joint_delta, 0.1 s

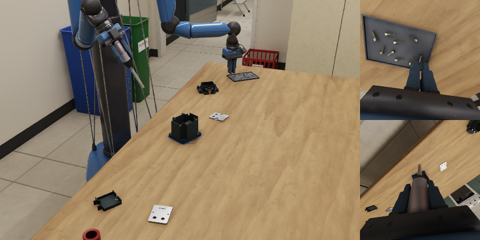R joints 14 -8 141 27 -110 -2, 411 -199 275, 41 33 -85, -11 94 31, 37. L joints 47 1 92 0 -93 115, 326 485 34, 0 1 -100, -30 -95 -1, 9. Torso joints 737. Base. Camera 1672 -907 737, -70 54 -46, 62 79 -2

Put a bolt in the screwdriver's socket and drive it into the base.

R501500501501499501490 L496504481500515504501 B500500500
